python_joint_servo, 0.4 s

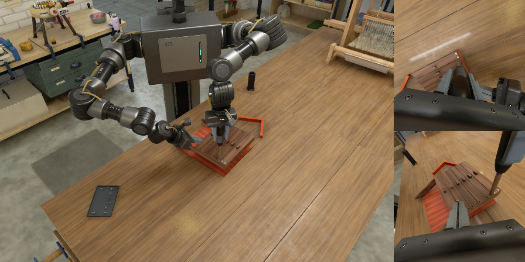R joints 83 28 -98 100 -37 24 -121, 461 4 134, -27 75 -60, 94 33 -2, 2. L joints 116 7 -117 92 -66 25 -6, 537 80 212, 0 1 -100, 0 -100 -1, 35. Torso joints 683. Base. Camera 1377 -139 1008, -74 11 -66, 17 98 -3
right.servo_j([1.444, 0.497, -1.709, 1.752, -0.644, 0.418, -2.106])
right.gripper.move(0.002)
left.servo_j([2.026, 0.124, -2.034, 1.609, -1.156, 0.437, -0.101])
left.gripper.move(0.035)
torso.move(0.683)
base.move(0.000, 0.000, 0.000)

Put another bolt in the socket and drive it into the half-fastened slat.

right.servo_j([1.358, 0.430, -1.719, 1.706, -0.584, 0.368, -2.156])
right.gripper.move(0.000)
left.servo_j([2.019, 0.127, -2.036, 1.612, -1.151, 0.430, -0.101])
left.gripper.move(0.025)
base.move(0.000, 0.000, 0.001)
